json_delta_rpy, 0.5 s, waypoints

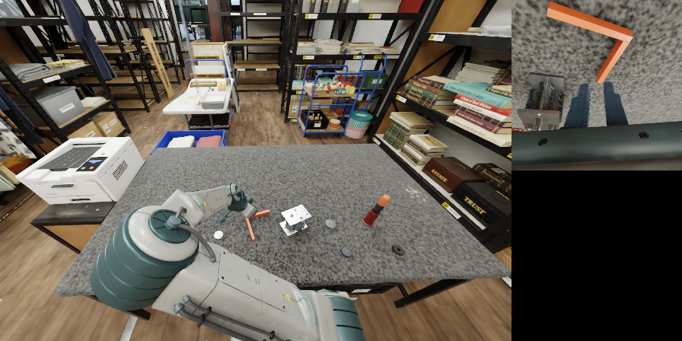R 458 185 129, 33 -34 -88, 71 70 0, 16. Base. Camera 8 153 765, 75 2 -66, 3 -100 0

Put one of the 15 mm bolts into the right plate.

{"arm": {"position": {"x": -4.1, "y": 202.2, "z": -22.6}, "rotation": {"roll": 11.2, "pitch": 10.8, "yaw": 20.7}}}
